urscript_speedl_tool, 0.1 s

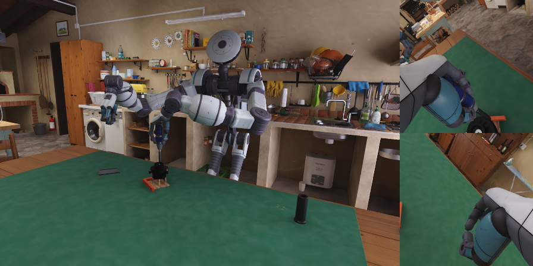R -475 225 1221, -1 100 0, -6 0 -100, 0, tips 24 46 134, 27 71 136, 8 54 93. L -208 304 1207, -2 100 1, 81 2 -59, 26, tips 22 -34 153, 34 -79 154, 9 -82 154. Base. Camera 531, 1 21 98, 100 -2 0

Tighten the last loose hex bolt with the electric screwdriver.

speedl(in_tool([0.000, 0.000, 0.000, 0.00, 0.00, 0.00]), a=5) # right
rq_move(255) # right
set_thumb([0.000, 0.000, 0.000]) # right
set_index([0.000, 0.000, 0.000]) # right
set_middle([0.000, 0.000, 0.000]) # right
speedl(in_tool([-0.002, 0.002, -0.012, 0.03, 0.00, -0.05]), a=5) # left
rq_move(231) # left
set_thumb([0.000, 0.000, 0.000]) # left
set_index([0.000, 0.000, 0.000]) # left
set_middle([0.000, 0.000, 0.000]) # left
set_base([0.000, 0.000, 0.00])
